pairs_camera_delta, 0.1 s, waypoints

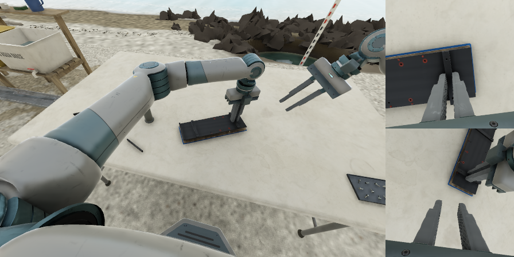R 367 -95 578, -49 47 74, -44 -86 26, 30. L 202 -48 712, -1 64 77, 97 -19 17, 11. Base. Head 14 50. Camera 1321, 0 -64 -77

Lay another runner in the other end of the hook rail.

R: position x=-1 y=+0 z=+0 | L: position x=+3 y=+2 z=+6 rotation rx=+0.1 ry=+0.0 rz=-0.1 grip=-11 | base forward=+0 left=+1 turn_left=+0.0 | head pan=-0.2 tilt=+0.1
